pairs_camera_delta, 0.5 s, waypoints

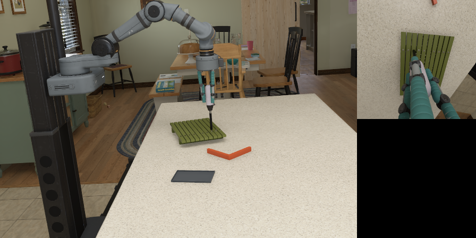R 141 -90 1905, 8 96 27, -51 27 -81, 33. Base. Camera 631, -8 -96 -27

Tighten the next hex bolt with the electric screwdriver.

position x=+1 y=+3 z=+1 grip=-33 | base forward=+0 left=+0 turn_left=+0.0
